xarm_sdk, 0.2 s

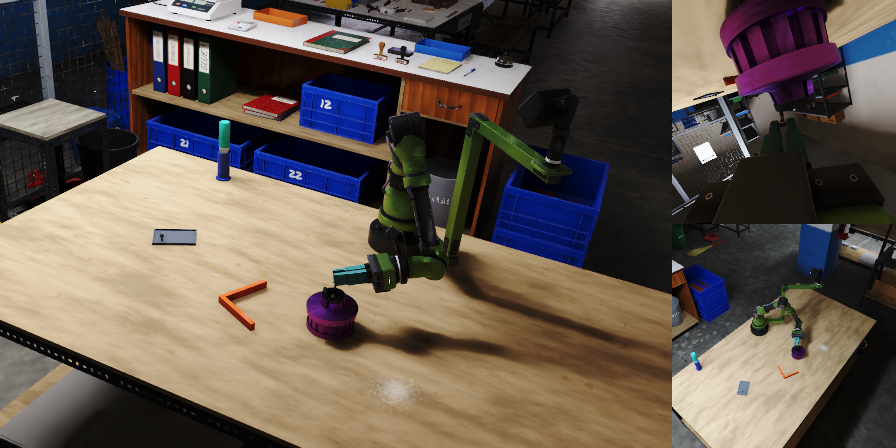R 306 292 117, 95 -24 -18, 27 95 13, 11. Camera 853 1462 948, -36 -80 -47, -93 36 10
arm.set_servo_cartesian([306.3, 292.1, 117.4, 143.1, 77.0, 128.2])
arm.set_gripper_position(97)

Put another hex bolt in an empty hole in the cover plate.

arm.set_servo_cartesian([306.8, 295.3, 115.5, 174.8, 79.5, 158.8])
arm.set_gripper_position(66)
